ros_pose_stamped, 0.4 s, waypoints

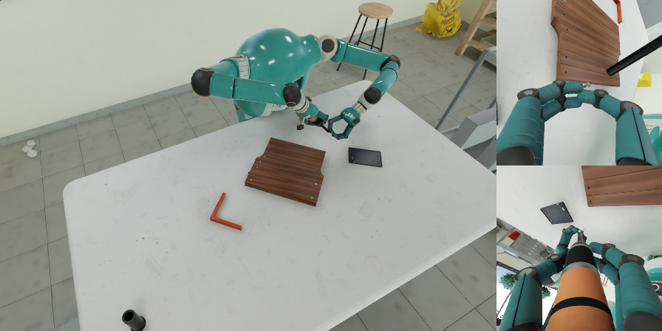R 442 -33 234, -1 64 -77, -79 -47 -38, 25, tips 0 -22 145, 12 22 146, -12 19 146. L 437 67 104, 1 -74 -67, -62 -53 58, 0, tips 0 6 129, 12 -3 130, -12 -3 130. Base. Camera 1151 -687 1065, -58 27 -77, 44 90 -1
right_pose: {position: {x: 0.4415, y: -0.0331, z: 0.2341}, orientation: {x: -0.843, y: 0.414, z: 0.157, w: 0.304}}
right_gripper: {position: 0.0254}
right_thumb: {thumb_x: 0.0000, thumb_y: -0.0218, thumb_z: 0.1451}
right_index: {index_x: 0.0115, index_y: 0.0220, index_z: 0.1463}
right_middle: {middle_x: -0.0115, middle_y: 0.0193, middle_z: 0.1457}
left_pose: {position: {x: 0.4369, y: 0.0671, z: 0.1043}, orientation: {x: 0.863, y: -0.298, z: 0.136, w: 0.384}}
left_gripper: {position: 0.0000}
left_thumb: {thumb_x: 0.0000, thumb_y: 0.0061, thumb_z: 0.1287}
left_index: {index_x: 0.0115, index_y: -0.0032, index_z: 0.1300}
left_middle: {middle_x: -0.0115, middle_y: -0.0028, middle_z: 0.1298}
base: {forward: 0.0000, left: 0.0000, turn_left: 0.000}

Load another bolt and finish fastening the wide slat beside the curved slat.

right_pose: {position: {x: 0.4426, y: -0.0148, z: 0.2130}, orientation: {x: -0.834, y: 0.433, z: 0.163, w: 0.300}}
right_gripper: {position: 0.0105}
right_thumb: {thumb_x: 0.0000, thumb_y: -0.0068, thumb_z: 0.1391}
right_index: {index_x: 0.0115, index_y: 0.0099, index_z: 0.1423}
right_middle: {middle_x: -0.0115, middle_y: 0.0094, middle_z: 0.1419}
left_pose: {position: {x: 0.4371, y: 0.0669, z: 0.1051}, orientation: {x: 0.863, y: -0.298, z: 0.136, w: 0.384}}
left_gripper: {position: 0.0002}
left_thumb: {thumb_x: 0.0000, thumb_y: 0.0047, thumb_z: 0.1281}
left_index: {index_x: 0.0115, index_y: -0.0019, index_z: 0.1293}
left_middle: {middle_x: -0.0115, middle_y: -0.0017, middle_z: 0.1288}
